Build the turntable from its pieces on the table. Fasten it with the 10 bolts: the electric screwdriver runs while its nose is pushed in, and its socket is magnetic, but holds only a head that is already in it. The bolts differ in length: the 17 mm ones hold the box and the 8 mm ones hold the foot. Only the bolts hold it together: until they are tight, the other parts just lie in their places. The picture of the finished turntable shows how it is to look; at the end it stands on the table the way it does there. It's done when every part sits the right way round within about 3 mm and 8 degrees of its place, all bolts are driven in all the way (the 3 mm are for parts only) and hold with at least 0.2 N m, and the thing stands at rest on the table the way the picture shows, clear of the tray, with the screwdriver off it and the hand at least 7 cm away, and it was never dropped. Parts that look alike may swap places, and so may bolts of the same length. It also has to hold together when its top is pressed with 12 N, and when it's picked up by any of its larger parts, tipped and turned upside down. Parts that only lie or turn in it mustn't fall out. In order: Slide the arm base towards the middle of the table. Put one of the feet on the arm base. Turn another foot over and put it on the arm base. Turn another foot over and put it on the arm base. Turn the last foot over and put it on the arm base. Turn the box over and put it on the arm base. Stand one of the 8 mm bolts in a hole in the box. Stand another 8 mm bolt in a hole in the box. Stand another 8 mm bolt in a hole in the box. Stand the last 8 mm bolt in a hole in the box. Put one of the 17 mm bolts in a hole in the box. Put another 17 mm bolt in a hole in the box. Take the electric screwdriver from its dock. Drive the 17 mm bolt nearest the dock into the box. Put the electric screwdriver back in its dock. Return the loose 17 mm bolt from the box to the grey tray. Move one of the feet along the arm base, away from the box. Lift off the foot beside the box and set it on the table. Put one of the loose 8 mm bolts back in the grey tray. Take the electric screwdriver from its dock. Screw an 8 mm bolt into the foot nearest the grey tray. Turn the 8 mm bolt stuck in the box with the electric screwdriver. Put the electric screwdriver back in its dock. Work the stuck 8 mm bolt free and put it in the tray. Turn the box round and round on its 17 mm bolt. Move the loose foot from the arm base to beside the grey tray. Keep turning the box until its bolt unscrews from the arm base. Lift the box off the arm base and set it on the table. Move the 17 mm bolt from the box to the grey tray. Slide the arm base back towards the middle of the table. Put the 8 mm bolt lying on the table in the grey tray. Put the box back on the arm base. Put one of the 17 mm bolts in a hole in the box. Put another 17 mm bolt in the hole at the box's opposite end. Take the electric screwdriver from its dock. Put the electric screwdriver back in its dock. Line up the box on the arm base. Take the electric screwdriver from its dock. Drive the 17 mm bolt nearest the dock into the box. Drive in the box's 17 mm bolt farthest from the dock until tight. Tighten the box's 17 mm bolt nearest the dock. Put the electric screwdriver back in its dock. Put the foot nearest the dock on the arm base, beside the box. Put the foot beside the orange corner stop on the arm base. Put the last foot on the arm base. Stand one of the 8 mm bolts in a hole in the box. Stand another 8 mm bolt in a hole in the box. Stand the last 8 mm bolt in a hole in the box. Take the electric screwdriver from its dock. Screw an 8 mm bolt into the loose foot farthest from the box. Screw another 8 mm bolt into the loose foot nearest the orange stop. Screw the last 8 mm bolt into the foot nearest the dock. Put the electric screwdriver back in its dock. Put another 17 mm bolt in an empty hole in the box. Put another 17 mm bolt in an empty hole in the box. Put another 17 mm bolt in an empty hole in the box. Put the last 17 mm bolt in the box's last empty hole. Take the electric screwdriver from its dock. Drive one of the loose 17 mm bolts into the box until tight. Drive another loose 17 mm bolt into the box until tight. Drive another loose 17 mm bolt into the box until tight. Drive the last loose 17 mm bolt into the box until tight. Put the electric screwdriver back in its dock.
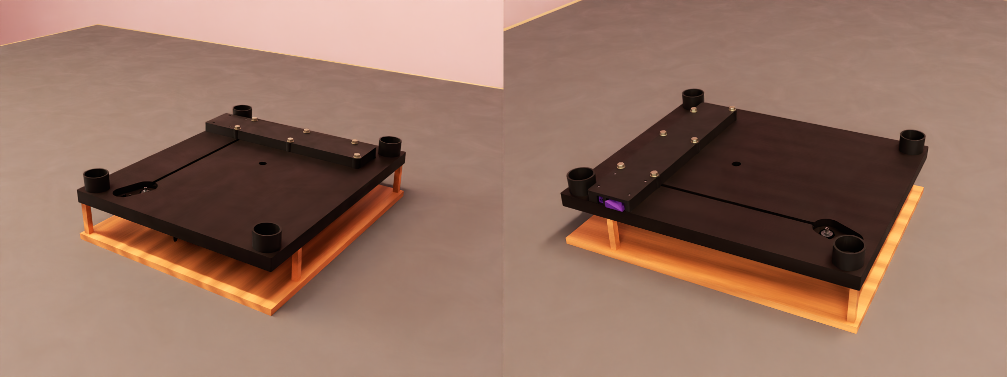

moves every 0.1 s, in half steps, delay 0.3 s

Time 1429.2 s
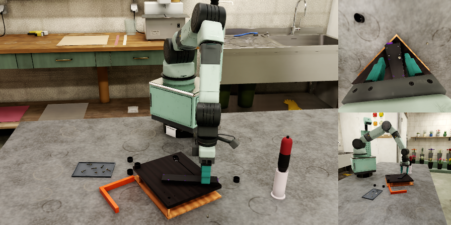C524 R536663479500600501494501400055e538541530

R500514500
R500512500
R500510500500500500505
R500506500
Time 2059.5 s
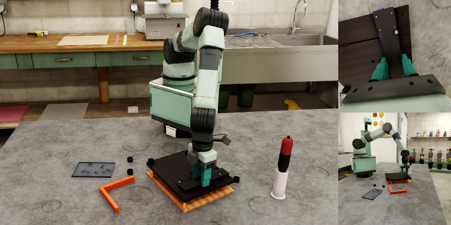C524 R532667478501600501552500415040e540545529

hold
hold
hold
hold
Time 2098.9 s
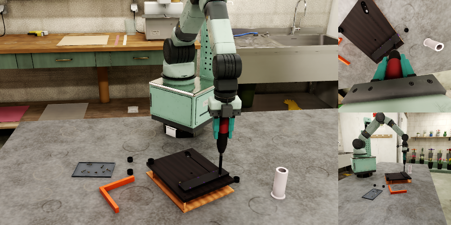C524 R548626483501600500600499506034e537519547

hold
hold
hold
hold
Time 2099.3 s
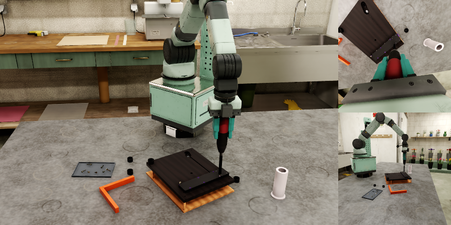C524 R548626483501600500600499506034e537519548

hold
hold
hold
hold
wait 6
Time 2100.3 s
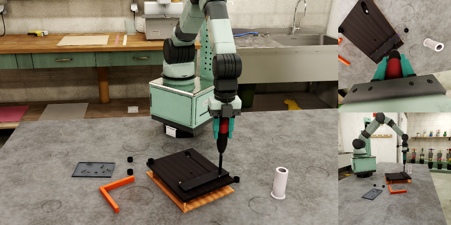C524 R548626483501600500600499506034e537519548

hold
hold
hold
hold
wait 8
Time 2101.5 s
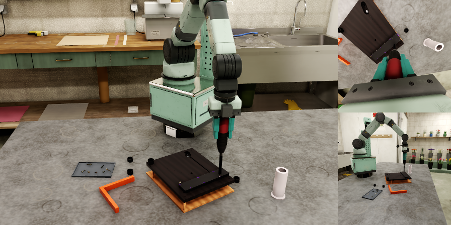C524 R548626483501600500600499506034e537519548

hold
hold
hold
hold
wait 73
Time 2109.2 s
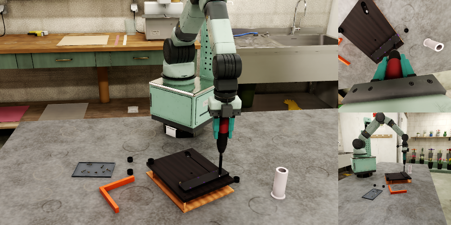C524 R548626483501600500600499506034e537519548

hold
hold
hold
hold
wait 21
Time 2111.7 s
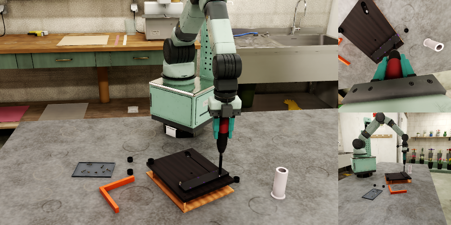C524 R548626483501600500600499506034e537519548

hold
R499502498
hold
hold
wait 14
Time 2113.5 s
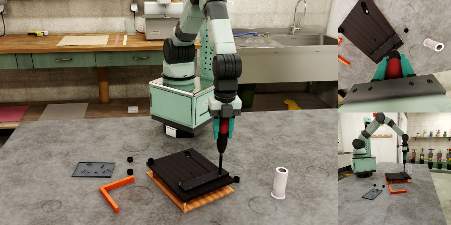C524 R548626483501600501600499506034e537519547

hold
hold
hold
hold
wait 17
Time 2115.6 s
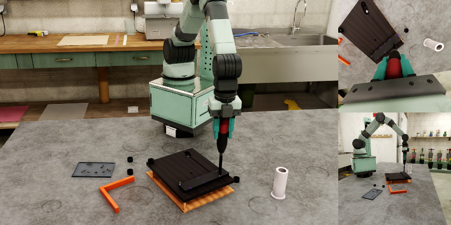C524 R548626483501600501600499506034e537519547

hold
hold
hold
hold
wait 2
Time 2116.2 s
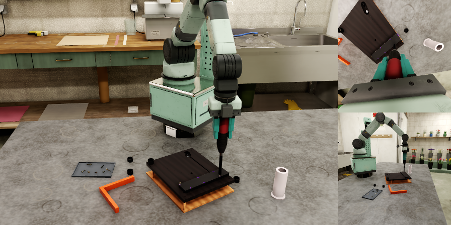C524 R548626483501600501600499506034e537519547

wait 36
R499502498
hold
hold
hold
hold
hold
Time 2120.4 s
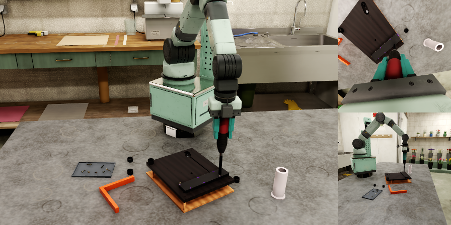C524 R548626483501600501600499506034e537519547

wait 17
R497506499
R497508499
R500508500
hold
R500500500
R500498500
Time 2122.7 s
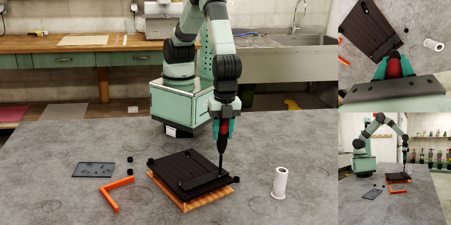C524 R548627483501600501600499506034e537520547

R500498500
hold
hold
hold
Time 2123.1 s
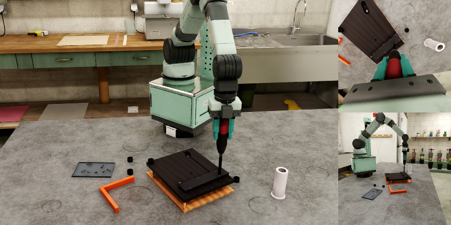C524 R548627483501600501600499506034e537520547

hold
hold
hold
hold
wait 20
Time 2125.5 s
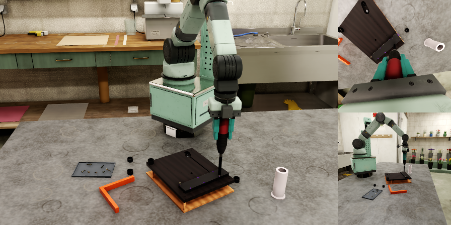C524 R548627483500600501600499506034e537520547

hold
hold
hold
hold
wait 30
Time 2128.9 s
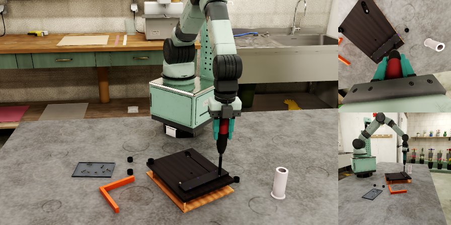C524 R548627483500600501600499506034e537520547

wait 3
R500500500
R500502500
R500504500
R498506501
hold
hold
R500504500
hold
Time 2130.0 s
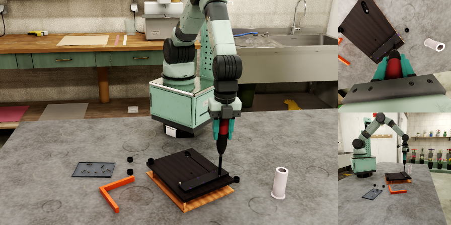C524 R548627483501600501600499506034e537520547

R500506500
hold
hold
hold
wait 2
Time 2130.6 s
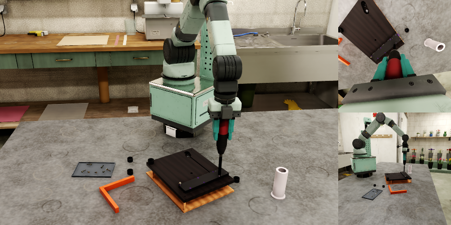C524 R548627482501600501600499506034e537520547

hold
hold
R500506500
hold
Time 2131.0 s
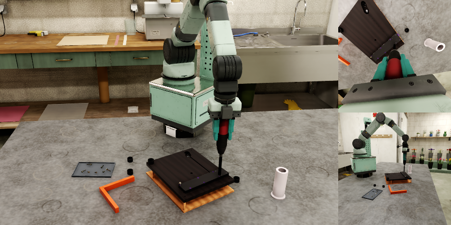C524 R548627482501600501600499506034e537520547

hold
hold
hold
hold
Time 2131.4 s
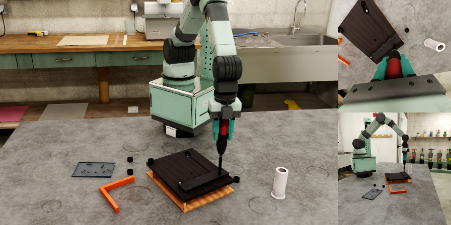C524 R548628482501600501600499507034e537520546

hold
R499506503
hold
hold
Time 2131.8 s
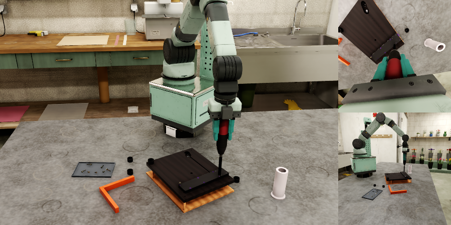C524 R548628482501600501600499507034e537520546

R500504500
hold
R500506500
hold
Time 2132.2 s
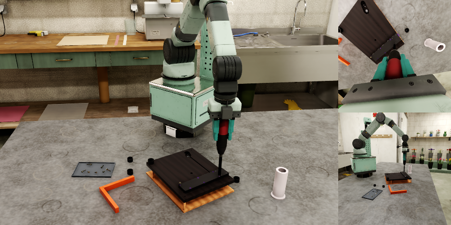C524 R548628483501600501600499507034e537520547

hold
hold
hold
hold
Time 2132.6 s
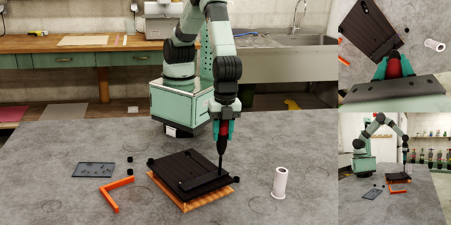C524 R548628482501600501600499507034e537520546

hold
hold
hold
hold
